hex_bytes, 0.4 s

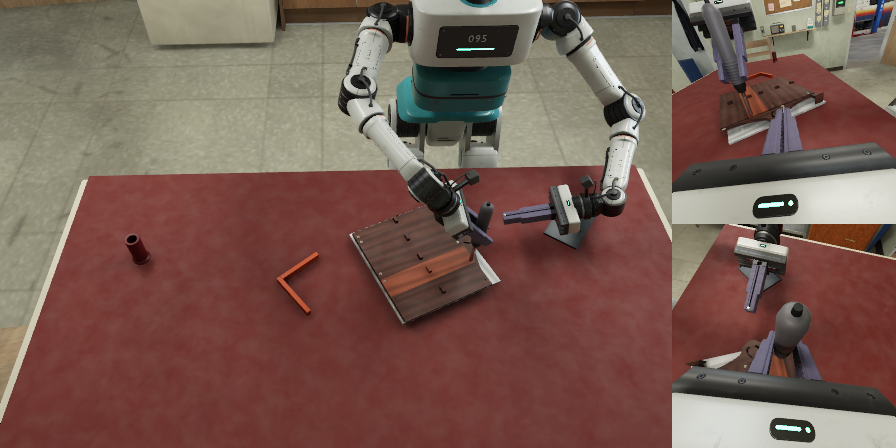R 345 1089 805, 65 76 5, 7 1 -100, 31. L 435 1150 902, -97 25 0, 0 0 100, 2. Base. Camera 1235, -1 79 61, 100 2 0

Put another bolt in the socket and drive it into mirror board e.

8928037548078017F6FF4800800800800800800F9B800800800
